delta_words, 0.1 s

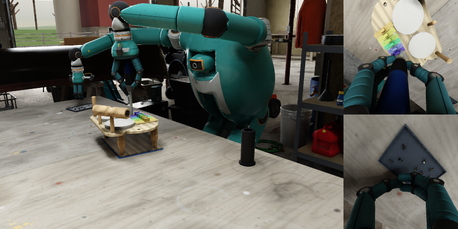R -492 344 1601, 0 100 0, 6 0 -100, 0, tips 0 -5 128, 12 3 129, -12 4 130. L -152 175 1055, 6 100 1, -99 6 14, 17, tips 0 17 145, 12 -17 146, -12 -16 147. Base. Camera 383, -1 26 96, 100 3 0

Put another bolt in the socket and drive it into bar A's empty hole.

R right 0t500500500i500500500m500499499 L down 1 away 1 tipaway 0 close 15t500475487i500525487m500518493 B500500500
